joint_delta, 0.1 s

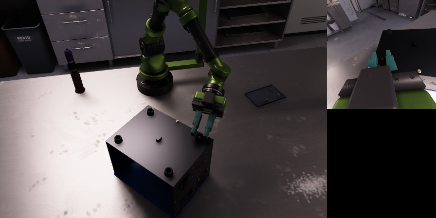R joints -19 23 13 113 -117 68 112, 508 90 968, 81 -46 -36, -50 -87 0, 27. Camera 1039 -63 1587, -72 7 -69, 13 99 -4

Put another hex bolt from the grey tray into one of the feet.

R499500500497502500497491
